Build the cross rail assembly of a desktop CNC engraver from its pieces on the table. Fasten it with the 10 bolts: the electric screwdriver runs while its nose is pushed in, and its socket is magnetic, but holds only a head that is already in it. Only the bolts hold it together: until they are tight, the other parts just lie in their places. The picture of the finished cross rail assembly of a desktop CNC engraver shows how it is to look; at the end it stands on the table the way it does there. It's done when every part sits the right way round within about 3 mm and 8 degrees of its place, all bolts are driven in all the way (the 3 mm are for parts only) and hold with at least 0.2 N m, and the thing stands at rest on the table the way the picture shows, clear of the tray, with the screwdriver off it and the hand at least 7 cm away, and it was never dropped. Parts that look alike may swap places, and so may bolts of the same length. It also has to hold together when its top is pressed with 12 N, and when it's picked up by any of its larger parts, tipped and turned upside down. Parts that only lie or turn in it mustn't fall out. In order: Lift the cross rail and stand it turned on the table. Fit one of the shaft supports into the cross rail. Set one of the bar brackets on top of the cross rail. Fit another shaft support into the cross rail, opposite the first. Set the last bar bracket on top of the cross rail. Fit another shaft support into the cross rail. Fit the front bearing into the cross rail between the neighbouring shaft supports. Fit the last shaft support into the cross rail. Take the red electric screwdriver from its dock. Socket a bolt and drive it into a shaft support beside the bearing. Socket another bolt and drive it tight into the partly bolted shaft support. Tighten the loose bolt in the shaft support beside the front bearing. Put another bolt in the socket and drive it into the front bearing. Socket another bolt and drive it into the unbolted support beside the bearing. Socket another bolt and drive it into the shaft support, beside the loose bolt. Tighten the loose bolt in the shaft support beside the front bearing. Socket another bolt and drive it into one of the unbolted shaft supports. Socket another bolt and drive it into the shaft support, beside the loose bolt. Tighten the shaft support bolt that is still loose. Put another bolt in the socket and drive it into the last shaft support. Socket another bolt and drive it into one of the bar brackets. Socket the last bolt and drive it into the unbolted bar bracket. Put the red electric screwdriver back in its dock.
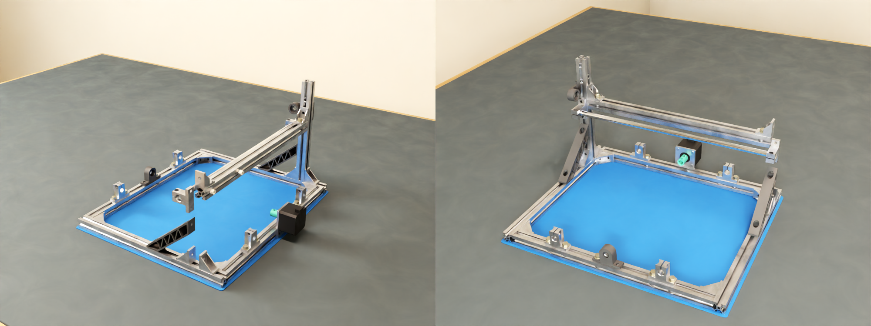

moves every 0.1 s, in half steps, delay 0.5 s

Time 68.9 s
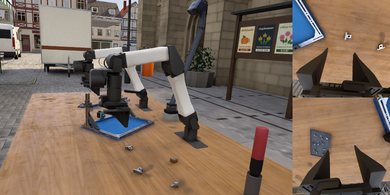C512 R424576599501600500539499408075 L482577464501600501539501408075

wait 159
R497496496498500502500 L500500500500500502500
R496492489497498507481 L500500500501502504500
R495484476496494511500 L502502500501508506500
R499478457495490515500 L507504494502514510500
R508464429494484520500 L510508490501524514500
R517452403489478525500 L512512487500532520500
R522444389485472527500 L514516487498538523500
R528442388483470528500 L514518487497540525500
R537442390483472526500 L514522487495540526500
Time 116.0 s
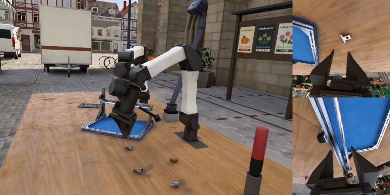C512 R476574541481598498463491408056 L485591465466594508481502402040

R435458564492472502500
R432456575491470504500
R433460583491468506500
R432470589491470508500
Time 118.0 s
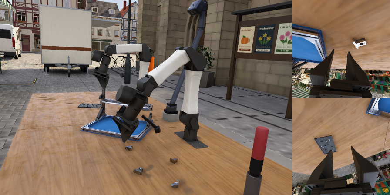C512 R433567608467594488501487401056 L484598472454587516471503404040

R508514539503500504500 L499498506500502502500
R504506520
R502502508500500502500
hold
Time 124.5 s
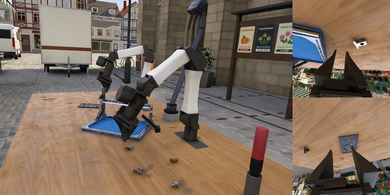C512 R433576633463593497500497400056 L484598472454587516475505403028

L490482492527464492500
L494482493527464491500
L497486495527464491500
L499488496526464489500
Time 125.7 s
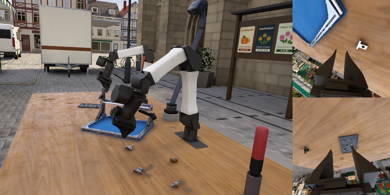C512 R433576633463593497500497400056 L482591469455586524535542416028

L505500487521464482500
L505500485521464482500
L505500485521464482500
L505500483521464482500
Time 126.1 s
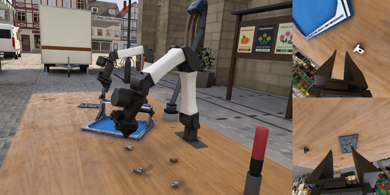C512 R433576633463593497500497400056 L483591468458587526555547431028

L505502483521466482500
L505504485521466482500
L507504486523466481500
L507504486523464481500
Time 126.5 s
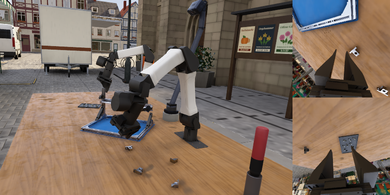C512 R433576633463593497500497400056 L484591466462588528573547450028

L507504486520464480500
L507504486520464480500
L507506486520466480500
L507506486520466480500
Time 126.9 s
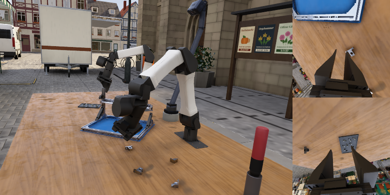C512 R433576633463593497500497400056 L485592463466589531586543471028

L507506486520466478500
L507506486520464478500
L507506484520464478500
L507506484520464478500
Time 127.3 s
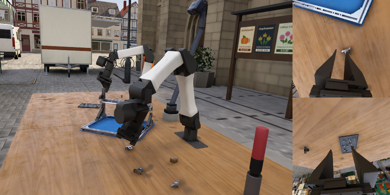C512 R433576633463593497500497400056 L487592462470589535594534495028

L509506482520466478500
L509506482520466478500
L507506482518468480500
L505504485515474483500
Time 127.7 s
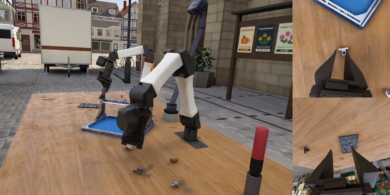C512 R433576633463593497500497400056 L489593460474588539596521517028

L503502487512480487500
L502502491509486492500
hold
hold
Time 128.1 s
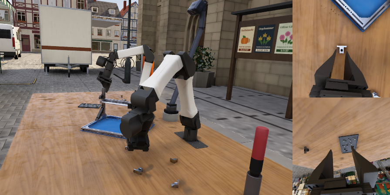C512 R433576633463593497500497400056 L490594457477587544593506537028

hold
hold
hold
hold
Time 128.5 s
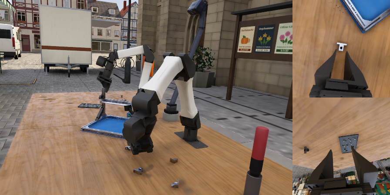C512 R433576633463593497500497400056 L491595456478586546588497547028

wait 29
L497504505502498500500
L496508511502500500500
L495520515
L494528520504500499500
L492532522
L492530520504498499500
L493526518
L495522513
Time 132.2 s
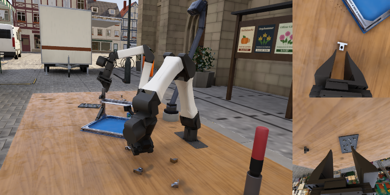C512 R433576633463593497500497400056 L491596456478586546588497547028

hold
hold
hold
L500506508504500499472
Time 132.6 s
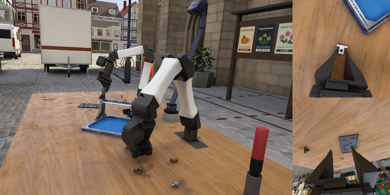C512 R433576633463593497500497400056 L490600459478586546588497547028

hold
hold
hold
hold
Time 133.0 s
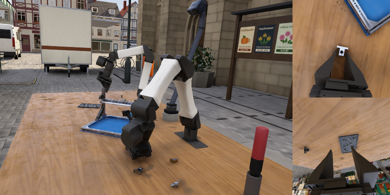C512 R433576633463593497500497400056 L489601459478586546588497547028

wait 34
L498500502502500500500
L498490498498500500500
L498482498498500502500
L497474496496502503500
L495466497495504505500
L493464497494506509500
L493472504492512512500
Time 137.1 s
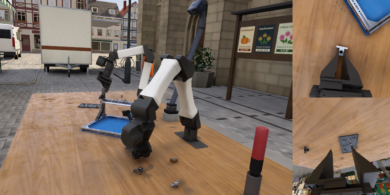C512 R433576633463593497500497400056 L489601459478586547588497547013

R498500500 L493482507493516514500
L494486509489522518500
L492486510488526523500
L492486512485530526500
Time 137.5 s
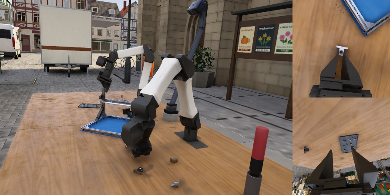C512 R433576633463593497500497400056 L490598460478586546589498546013

L497488515485532526500
L497488517485534527500
L497488515485534527500
L495488515485534527500
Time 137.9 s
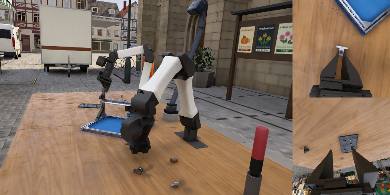C512 R433576634463593497500497400056 L489596460476586544593507536013

L497486513483534526500
L495486513483534526500
L495488513483536526500
L495490513483536526500
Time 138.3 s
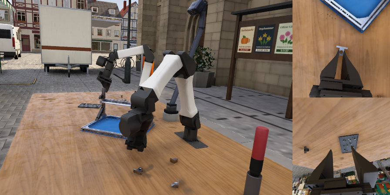C512 R433576634463593497500497400056 L489595462472586542596523517013

L495490513483534526500
L494490511483534526500
L494490511483534526500
L494490509483534526500
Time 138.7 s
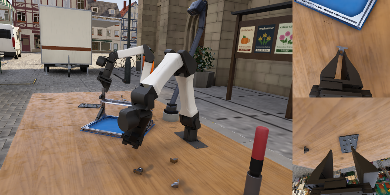C512 R433576633463593497500497400056 L488594464468586539593537495013

L494492509483534526500
L494492509480534524500
L494492509480534524500
L492492510481534526500
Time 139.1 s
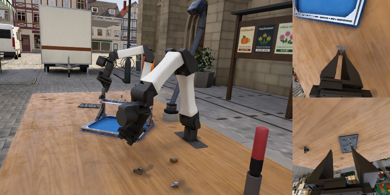C512 R433576633463593497500497400056 L488593465464586537584547473013

L491492508481534526500
L490494510482536524500
L490496512482536524500
L490498512482536524500
